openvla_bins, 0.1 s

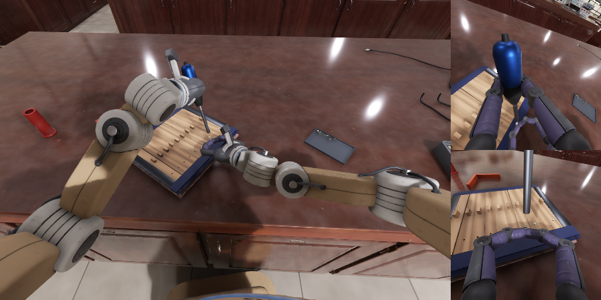R -47 -29 646, -54 -31 78, 81 -46 38, 0, tips 0 -7 129, 0 5 130. L -64 -177 555, 26 -39 89, 93 -15 -34, 14, tips 0 -9 150, 0 -40 157. Base. Head -8 50. Camera 544, 0 -64 -77

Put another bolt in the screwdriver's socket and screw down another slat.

127 130 131 128 128 128 0 128 128 128 128 128 128 127 130 132 127 128 128 0 128 128 128 128 128 128 128 128 128 128 128
